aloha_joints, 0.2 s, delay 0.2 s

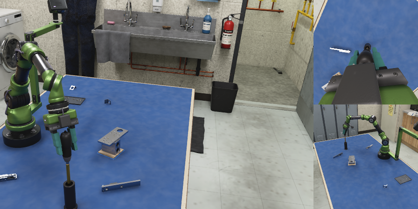R joints 35 28 -15 71 -11 71 -25, 398 -390 251, 25 -25 -93, -70 -71 0, 40. Camera 770 -1210 832, -10 90 -42, 99 14 6
[0.608, 0.497, -0.260, 1.244, -0.185, 1.243, -0.437, 0.43]

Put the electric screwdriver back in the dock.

[0.609, 0.526, -0.246, 1.369, -0.114, 1.055, -0.391, 0.32]
